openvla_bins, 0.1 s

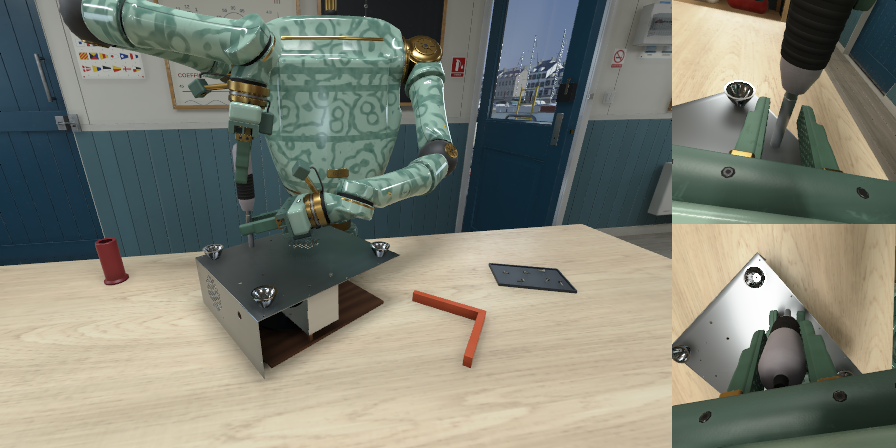R -171 -91 572, -17 93 31, -19 -34 92, 31. L -166 3 607, -96 23 14, 6 -35 93, 28. Base. Camera 364, -1 -94 -35

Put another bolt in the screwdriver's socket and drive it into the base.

128 128 128 128 128 128 49 128 128 128 128 128 128 64 128 128 128
